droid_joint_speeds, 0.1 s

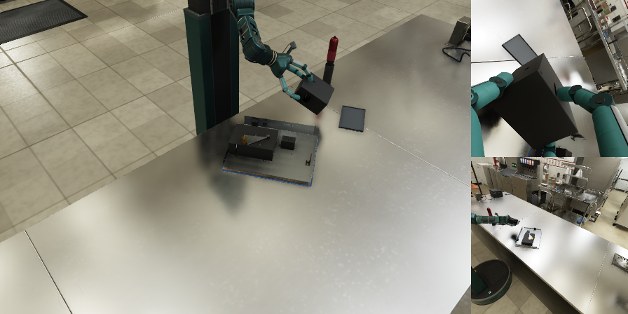R joints 34 -7 91 53 -99 -13, 435 2 163, 81 38 -45, 56 -75 36, 83, tips 0 -62 152, 17 10 152, -58 34 152. Torso joints 820. Base. Camera 1154 -1002 932, -54 48 -69, 67 74 0

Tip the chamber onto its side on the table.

[-0.46, 0.16, 0.24, -0.29, -0.07, 1.09, 0.54, 0.000, 0.000, 0.000, 0.000, 0.000, 0.000, 0.000, 0.000, 0.000, 0.000, 0.000, 0.000, 0.00]
